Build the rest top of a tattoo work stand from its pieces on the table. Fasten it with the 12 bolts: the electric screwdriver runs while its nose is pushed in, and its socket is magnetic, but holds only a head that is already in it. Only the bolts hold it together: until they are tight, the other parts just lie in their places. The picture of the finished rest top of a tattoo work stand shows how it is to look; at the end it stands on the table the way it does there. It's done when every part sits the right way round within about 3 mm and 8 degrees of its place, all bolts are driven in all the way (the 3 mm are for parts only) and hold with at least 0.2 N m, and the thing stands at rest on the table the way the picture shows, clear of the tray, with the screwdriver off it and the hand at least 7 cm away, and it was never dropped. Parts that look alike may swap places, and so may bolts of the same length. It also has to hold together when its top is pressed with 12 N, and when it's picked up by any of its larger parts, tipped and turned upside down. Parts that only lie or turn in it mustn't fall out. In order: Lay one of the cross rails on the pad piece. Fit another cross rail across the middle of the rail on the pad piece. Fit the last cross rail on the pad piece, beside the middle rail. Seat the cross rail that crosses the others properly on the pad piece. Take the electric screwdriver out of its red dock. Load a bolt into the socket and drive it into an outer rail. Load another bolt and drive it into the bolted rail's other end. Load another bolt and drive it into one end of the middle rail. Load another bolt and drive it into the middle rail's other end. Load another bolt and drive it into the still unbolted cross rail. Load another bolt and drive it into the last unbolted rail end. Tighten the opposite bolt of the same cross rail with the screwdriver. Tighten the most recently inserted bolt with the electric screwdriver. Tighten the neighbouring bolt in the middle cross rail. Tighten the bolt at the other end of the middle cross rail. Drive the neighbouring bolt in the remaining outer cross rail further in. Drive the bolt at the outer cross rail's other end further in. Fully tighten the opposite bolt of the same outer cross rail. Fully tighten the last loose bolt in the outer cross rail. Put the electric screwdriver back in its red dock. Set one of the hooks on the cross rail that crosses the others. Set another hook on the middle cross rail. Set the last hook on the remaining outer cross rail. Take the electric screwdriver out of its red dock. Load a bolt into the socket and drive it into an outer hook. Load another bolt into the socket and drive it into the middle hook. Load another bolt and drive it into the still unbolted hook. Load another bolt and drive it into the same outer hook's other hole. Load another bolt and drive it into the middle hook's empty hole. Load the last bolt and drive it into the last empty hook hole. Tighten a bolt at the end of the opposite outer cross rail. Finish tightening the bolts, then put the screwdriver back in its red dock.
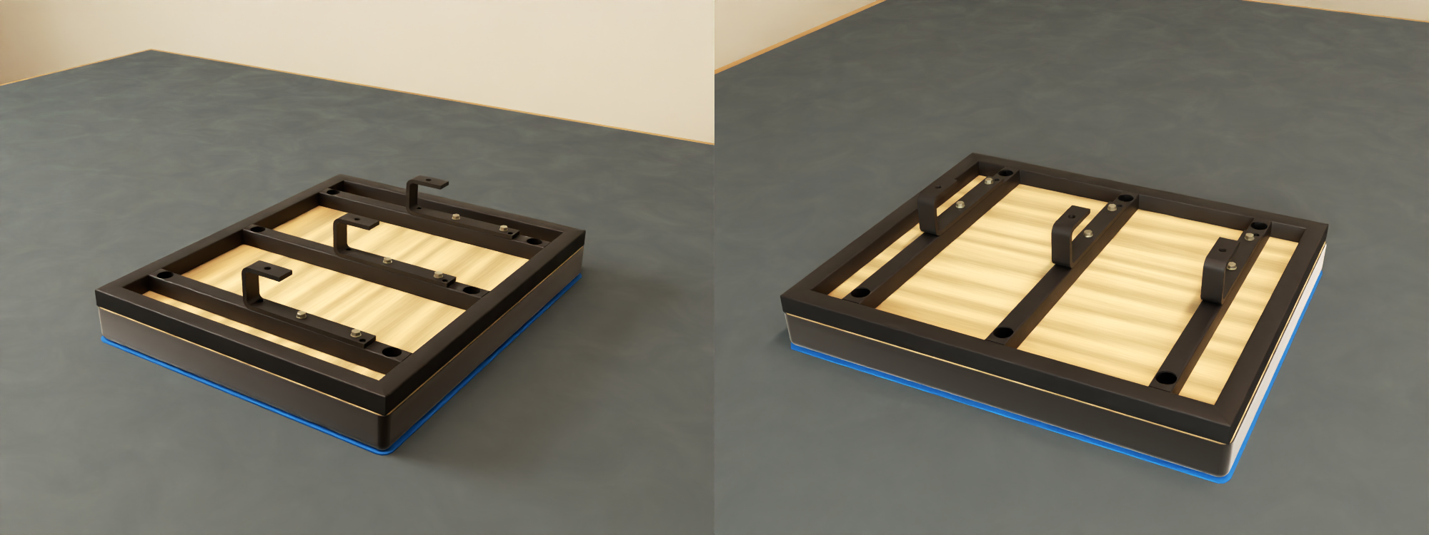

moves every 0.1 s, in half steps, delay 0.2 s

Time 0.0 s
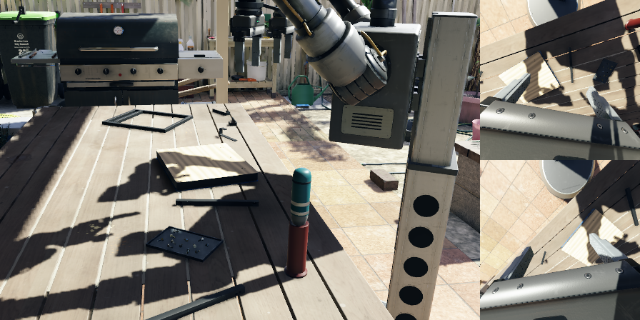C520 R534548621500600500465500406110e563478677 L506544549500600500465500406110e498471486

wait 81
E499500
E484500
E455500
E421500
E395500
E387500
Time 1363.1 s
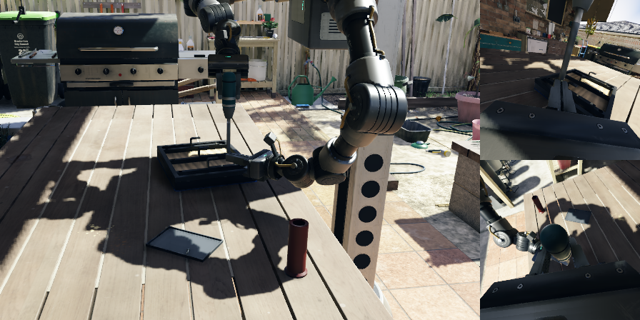C520 R494563552505564424400500493036e464504661 L493606555415502553553500585002e572554486

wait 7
R502496500
R504492498
R505486493
R507482489 L502498502495500492500
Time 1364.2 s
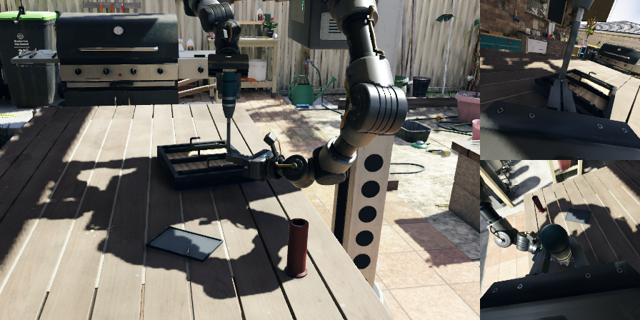C520 R494563552505564424400500493036e464504660 L493606555415502553553500585002e572554486

R511484487 L502498500490500485500
R507490491 L502500498486500477500
R504496496 L502502500483500472500
L504500500483500474500
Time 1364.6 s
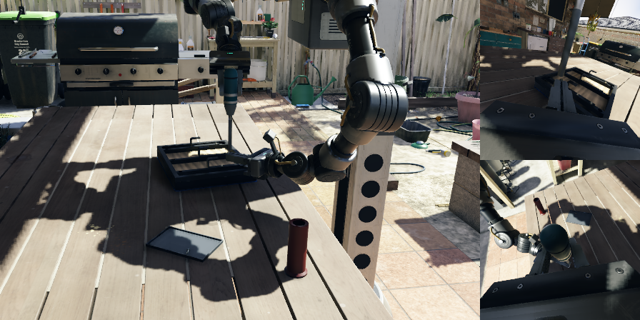C520 R496561550505564424400500493036e464502658 L493606555415509552552500585002e571550482

L502500500486500479500
L502500500493500487500
R502498502
hold
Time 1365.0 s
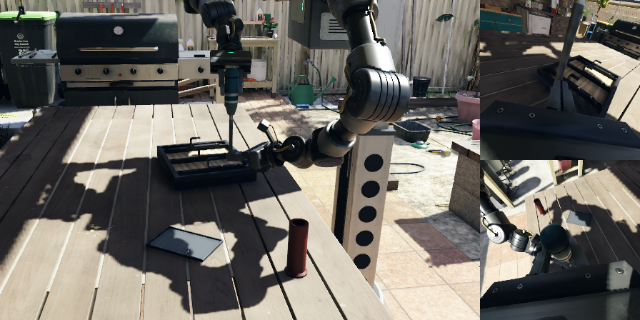C520 R496560549505564424400500493036e465502658 L494606555418527550552500585002e570545478

hold
hold
hold
hold
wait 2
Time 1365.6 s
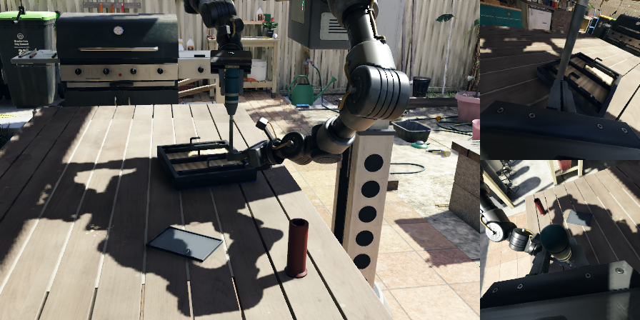C520 R496560549505564424400500493036e465502658 L494606555419529550552500585002e569544478

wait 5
R500498502
R497502506
R495506513
R493508515
R491508515
R493508511
R497508506
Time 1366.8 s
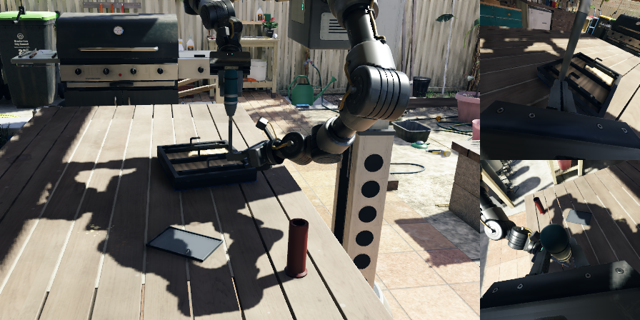C520 R495562551505564424400500493036e464503660 L494606555419529550552500585002e569544478

R500506502 L502498500
R500504500
R502504500 L500500500502500504500
R502506502 L500500502505500510500
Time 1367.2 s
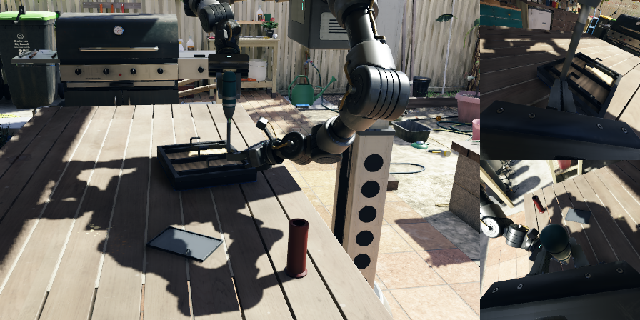C520 R494564552505564424400500493036e464505661 L494606555419530550552500585002e569544478

R502506502 L498498502507500513500
L498496502510500515500
R500506500 L496496502510500519500
R502510502 L498496502512500521500
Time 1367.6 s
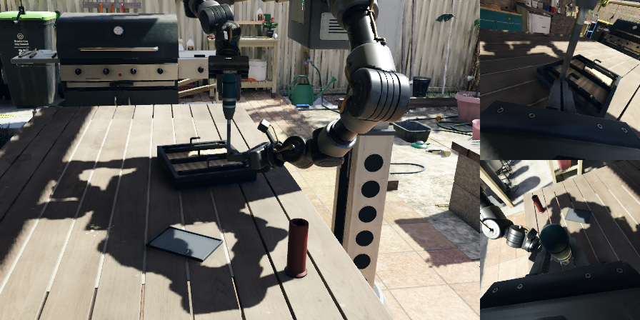C520 R494564552505564424400500493036e464505661 L494607555417523551552500585002e570547480

R502510502 L498496502512500523500
L498494502512500521500
L498496502510500515500
R500502500 L498496502507500511500
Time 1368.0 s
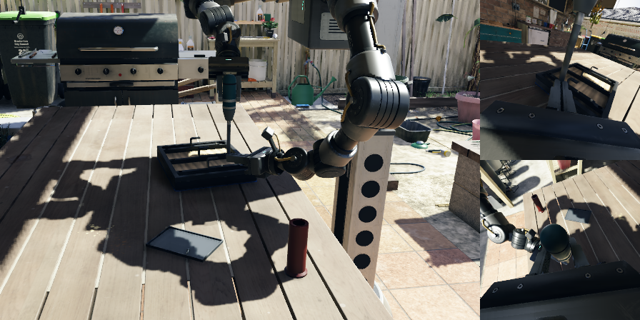C520 R494565552505564423400499493036e464506661 L494607555415510552553500585002e572551483

R500500500
R500498500 L500496500502498504500
R500498500 L500496500
R500498502
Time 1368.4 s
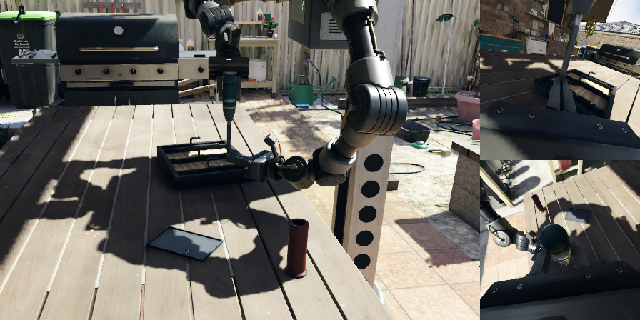C520 R494565552505564424400500493036e464506661 L493607555415501553553500585002e572554487

R500498502
hold
hold
hold
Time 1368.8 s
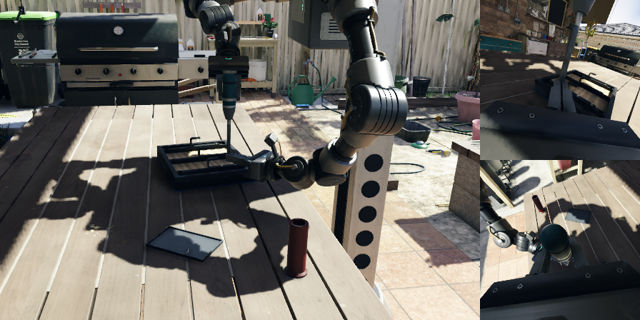C520 R494564552505564423400500493036e464505661 L493606555415500552552500585001e573555487

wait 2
R500496500
R500494500
hold
R502494502
hold
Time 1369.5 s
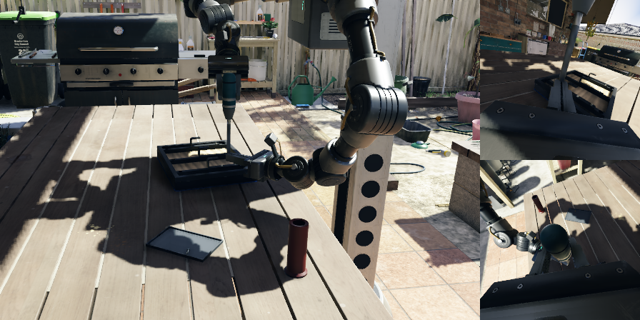C520 R494564552505564424400500493036e464505661 L493606555415500552552500585001e573555487

hold
hold
hold
hold
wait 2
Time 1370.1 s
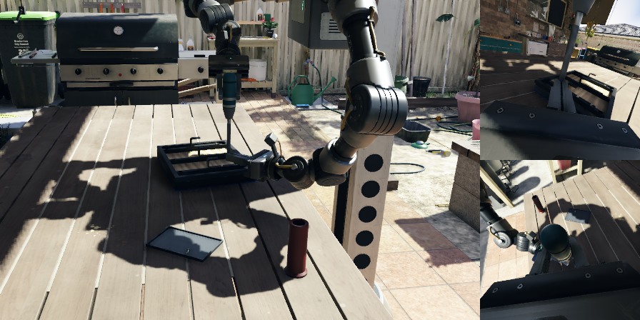C520 R494564552505564424400500493036e464505661 L493606555415500552552500585001e573555487

hold
R500498502
R500500500
L502502500500500500512
hold
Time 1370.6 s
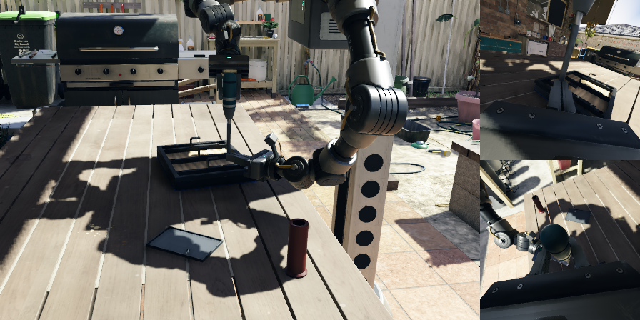C520 R494564552505564424400500493036e464505661 L493606555415500552552500585001e573555487

hold
hold
L502500500
L510500495
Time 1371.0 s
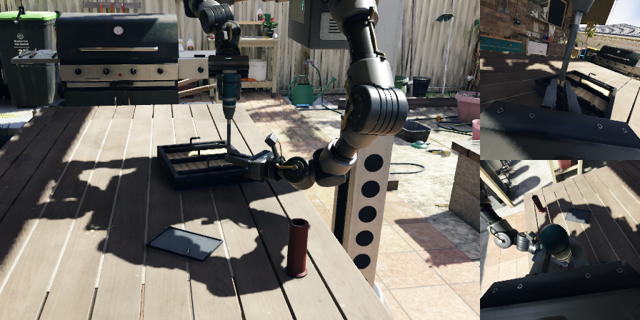C520 R494564552505564424400500493036e464505661 L493606555415500552552500585013e573555487

R500496502 L513500487502500496500
R500492504 L512500477509500489500
R499488510 L497502468520500478500
R494486525 L474506460532498463500
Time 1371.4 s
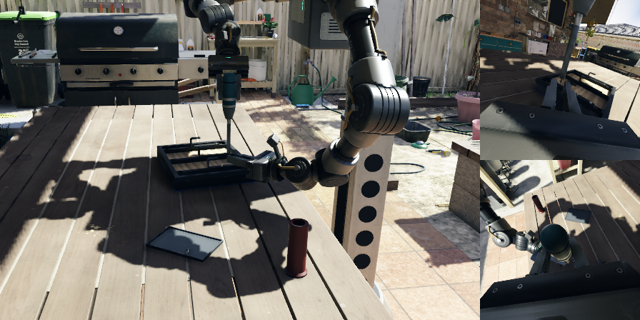C520 R494564552505564424400500493036e464505661 L495606552415501552552497585013e574553486

R487488546 L447508455545494449500
R477492571 L424510449556490438500
R473496589e485490590 L417512450561486431500
R470498602 L419512450561482429500
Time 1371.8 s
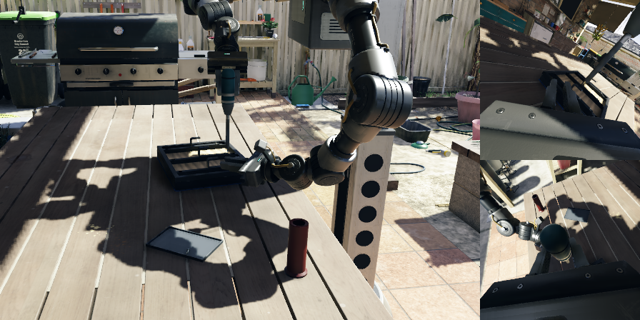C520 R492562560505564424400500493036e462503669 L487608544415513551542457580013e571548480

R469500606 L425512451561478429500
R469498608 L430510449561472429500
R471500606e510492616 L437510450559468430503e460468482
R470502604 L443510450557464432500
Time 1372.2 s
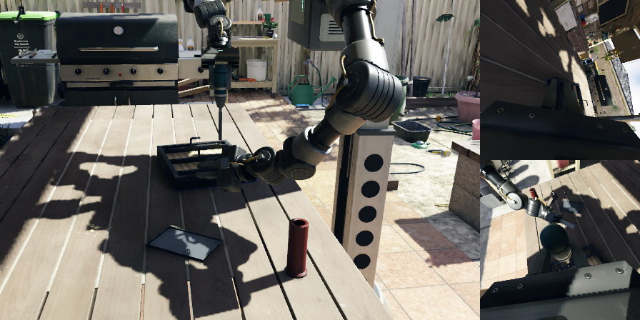C520 R486562580505564424400500493036e461502691 L471611534419532549501417555013e563542476

R473512593 L447510451557462432497
R477524575 L453512451557456432500
R485538550 L457510448554452434500
R492552525e515534525 L463512450552450436508
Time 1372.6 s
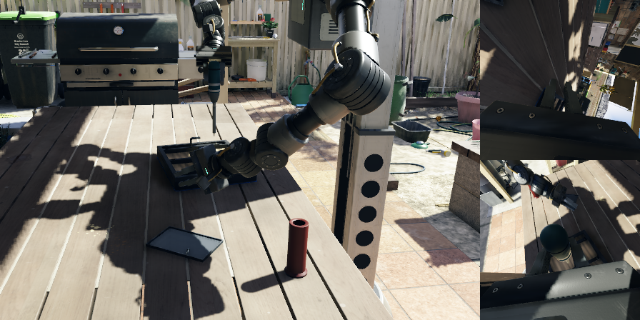C520 R480564599505564423400500493036e465502711 L460613524426550545451414514016e556537473

R497556508 L469512451550446437500
R500550500 L473510452548442439500
R500538500 L479510452544438439500
R502522502 L485508453542436441500
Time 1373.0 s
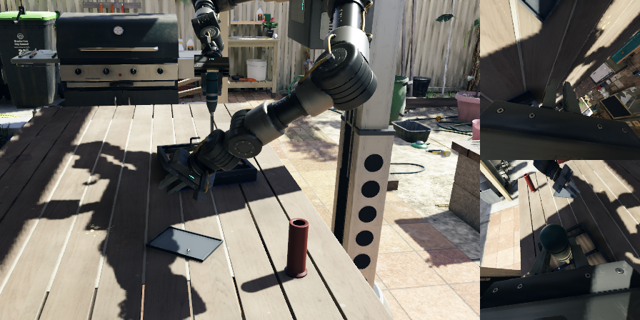C520 R479575602505564424400500493036e467510714 L453615514435565539424445465013e550535473

R500510502 L491508453539432444500
L495508452537428444500
L501510454533426446500
L505510455531424449500
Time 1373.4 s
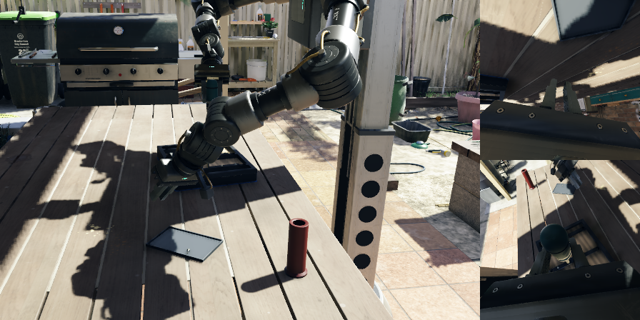C520 R479578602505564424400500493036e468512714 L451617505447579531438489422014e544535474

L511510455527422451503
L515508454523420453500
L521508454520418456500
L527506453518414456497e472496505
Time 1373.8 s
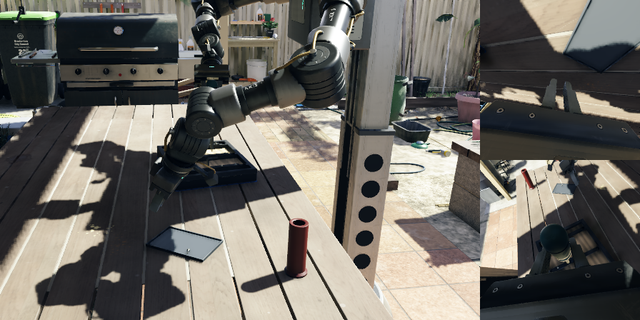C520 R479578602505564424400500493036e468512714 L453619496461589523487520403017e538536476

L534508456514414458500
L538508454510412461500
L542506456506410463500
L548506455503410466500
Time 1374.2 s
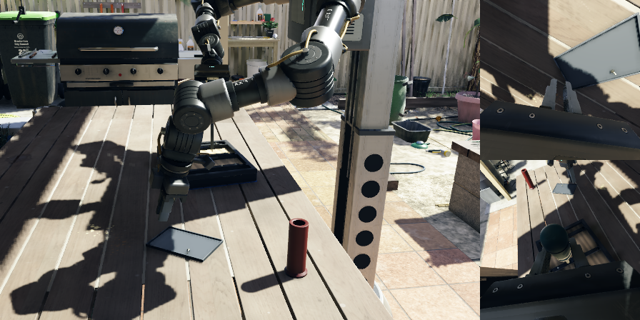C520 R479578602505564424400500493036e468513714 L459621487476596514549524416014e534536478

L552506459499412470500
L554508460495416472503
L549510467494426477500
L540514476494444482500
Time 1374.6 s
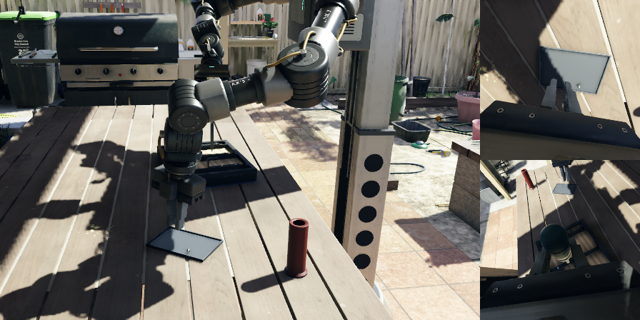C520 R479578602505564424400500493036e468512714 L469622478492600505591509460014e532536479

L526516483495464488497
L513514493497482494500
L504508498
L500504500500498500497
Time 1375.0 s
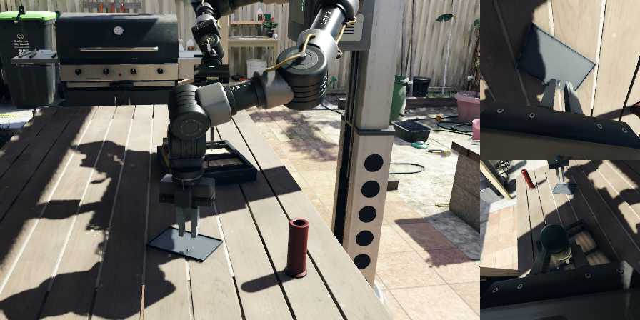C520 R479578602505564424400500493036e468513714 L475625474500600500599500488015e532538480

hold
hold
hold
hold
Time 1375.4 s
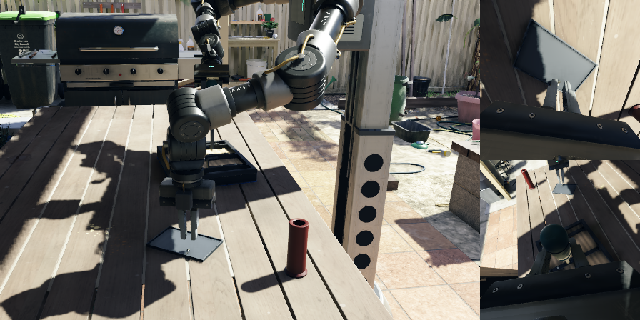C520 R479578602505564424400500493036e468513714 L475625474500600500599500489012e531538480

hold
hold
hold
hold
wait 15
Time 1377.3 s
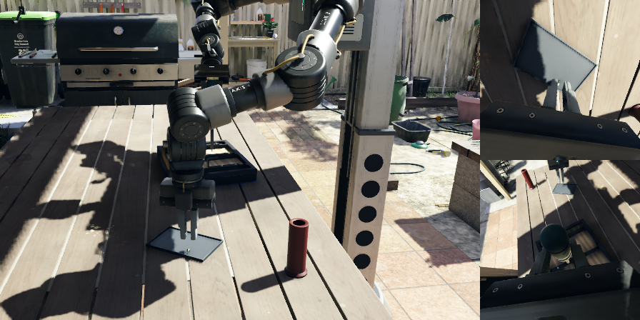C520 R479578602505564424400500493036e468513714 L475625474500600500599500489012e531538480

hold
hold
hold
hold
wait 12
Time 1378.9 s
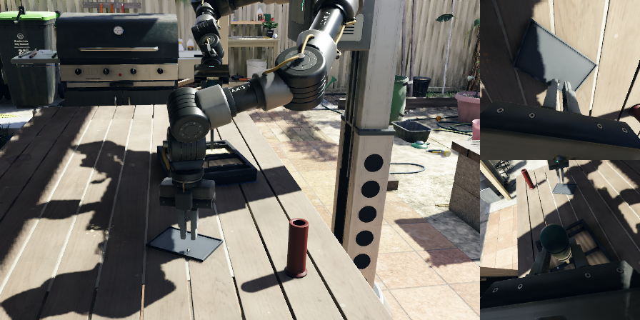C520 R479578602505564424400500493036e468513714 L475625474500600500599500489012e531538480

hold
hold
hold
hold
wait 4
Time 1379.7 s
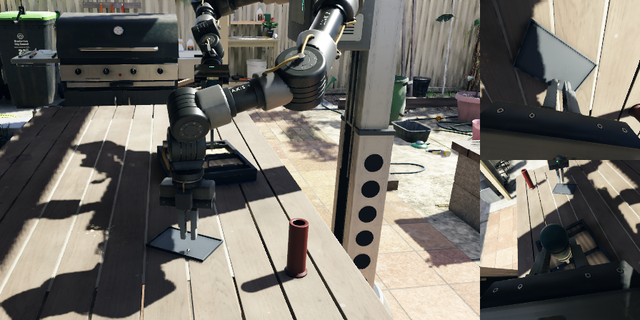C520 R479578602505564424400500493036e468513714 L475625474500600500599500489012e531538480

hold
hold
hold
hold
hold
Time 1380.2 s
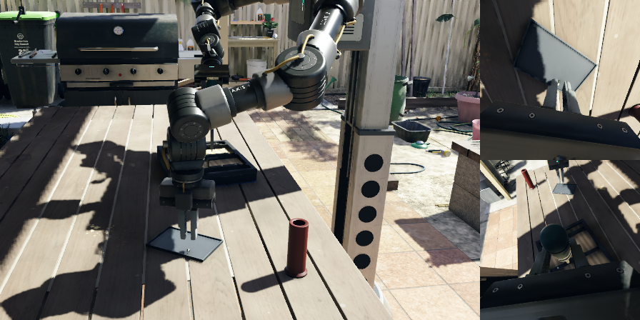C520 R479578602505564424400500493036e468513714 L475625474500600500599500489012e531538480

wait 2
R502500502 L500502502
R502506502 L500508502
R502512502 L500516500
R500512500 L500524500
R500508500 L500526500
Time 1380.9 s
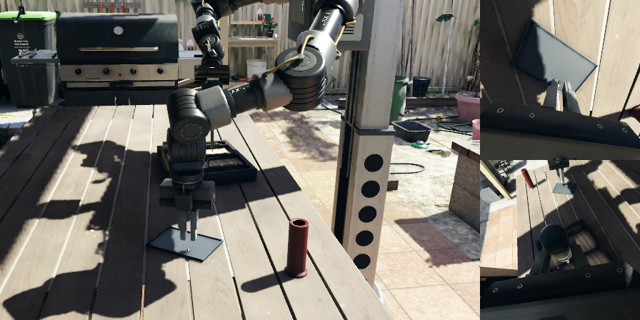C520 R479579602505564424400500493036e468513714 L475627474500600500599500489012e531538480

R500506500 L500524500498500500500
L502516500
R500502502 L502510500
L502506500
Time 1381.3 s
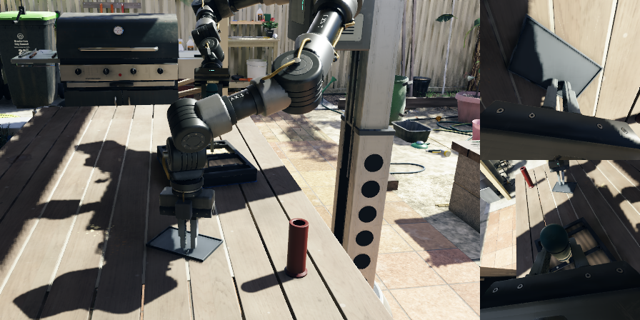C520 R479581602505564424400500493036e468515714 L475632474500600500599500489012e530540482

hold
hold
L500498500500500500497
L500498500500500500508
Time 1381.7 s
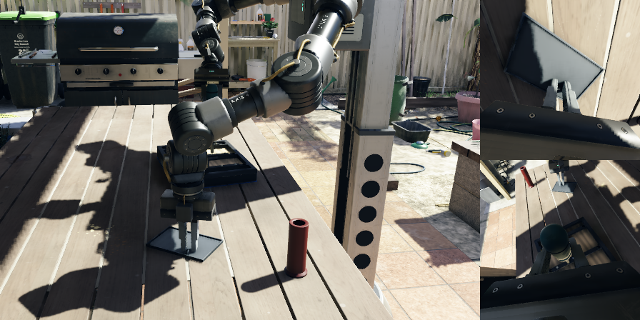C520 R479581602505564424400500493036e468515714 L475633474500600500599500489012e530541483

hold
L500498500500500500497
hold
hold
hold
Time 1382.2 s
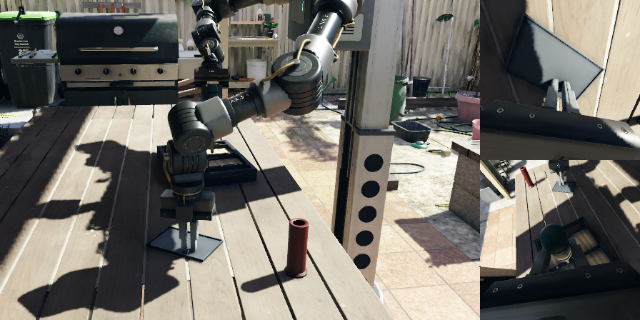C520 R479581602505564424400500493036e468515714 L475632474500600500599500489006e530541483

hold
L500500502500500502496
hold
L502500500500500500500
L502500504500500500508
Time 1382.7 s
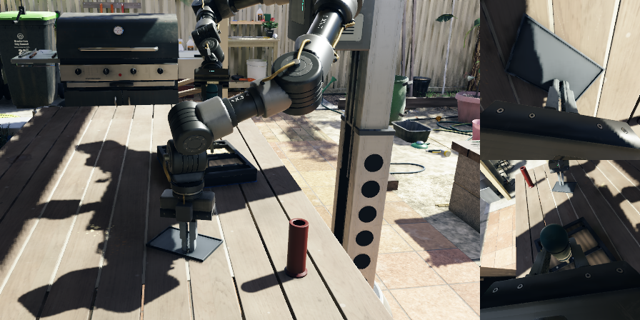C520 R479581602505564424400500493036e468515714 L475632474500600500599500489006e530541482

L501500510
L502500516
L504500516500500500514
L503500512500500500506
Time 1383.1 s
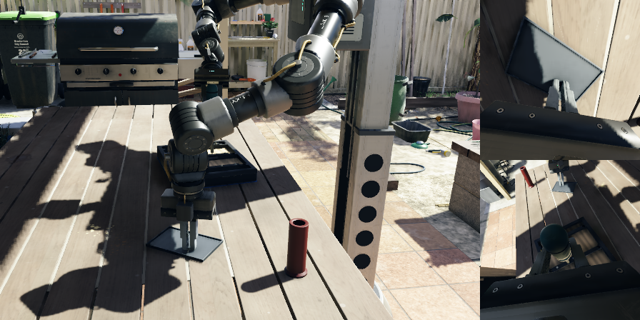C520 R479581602505564424400500493036e468515714 L475632476500600500599500489006e531541482

L500500504500500500497
hold
L500498500500500500497
hold
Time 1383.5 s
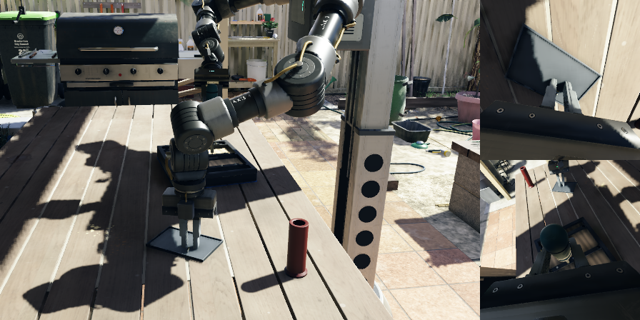C520 R479581602505564424400500493036e468515714 L475633477500600500599500489016e532542483

hold
hold
hold
L500500496
L499500492
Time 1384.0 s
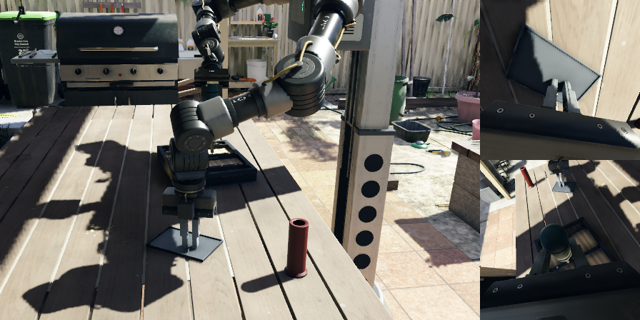C520 R479581602505564424400500493036e468515714 L475632477500600500599500489012e532542482

L499500486
L500500480
L498500478
L498502480
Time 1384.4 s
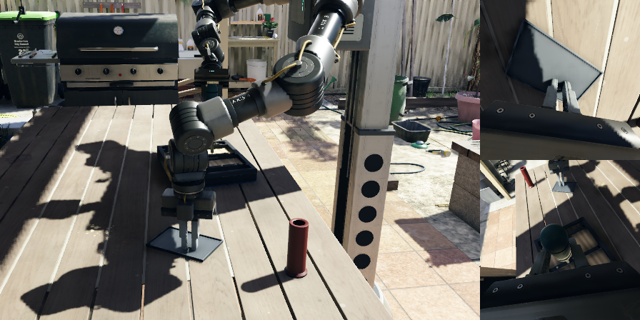C520 R479581602505564424400500493036e468515714 L475633475500600500599500489012e531541482

hold
L500502496
hold
L500502500500500500497
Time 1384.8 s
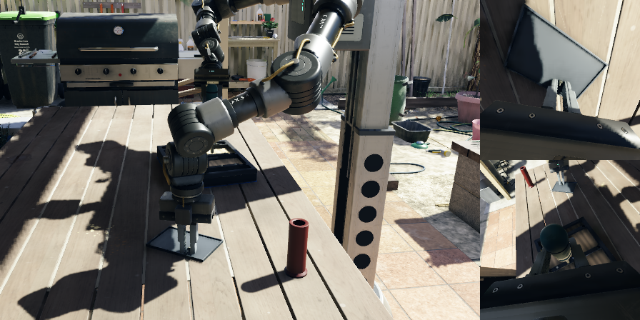C520 R479581602505564424400500493036e468515714 L474633472500600500599500489012e530540483

hold
L500502500500500500508
L502502498500500498497
L502502500
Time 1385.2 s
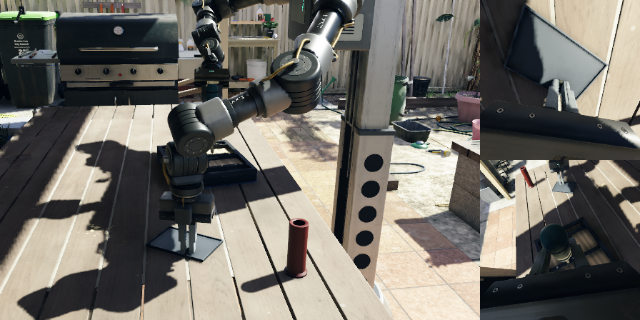C520 R479581602505564424400500493036e468515714 L474633472500600500599500489008e529540483

L502502500500500500497
hold
hold
hold
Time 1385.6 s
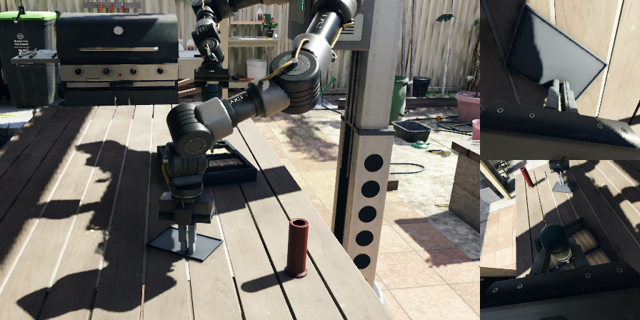C520 R479581602505564423400500493036e468515714 L474633472500600500599500489006e529540483

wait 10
L502502500500500500505
hold
hold
hold
hold
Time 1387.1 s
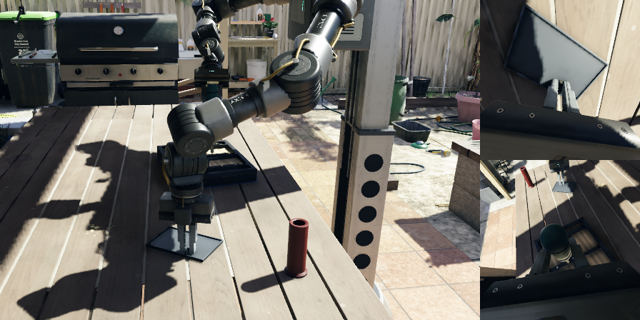C520 R479581602505564423400500493036e468515714 L474633472500600500599500489011e529540483

L502500498
L502498496
hold
L500500498
L500502500500500500497
hold
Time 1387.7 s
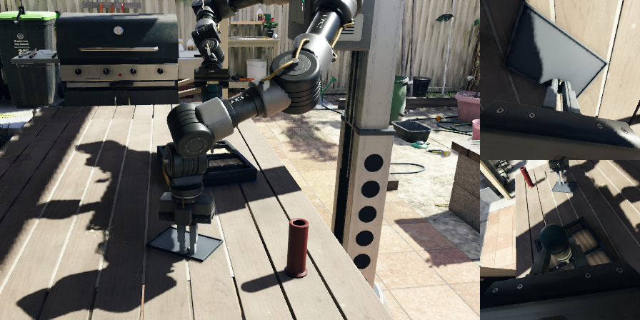C520 R479581602505564424400500493036e468515714 L474633471500600500599500489011e529540483

hold
L500502500500500500497
hold
hold
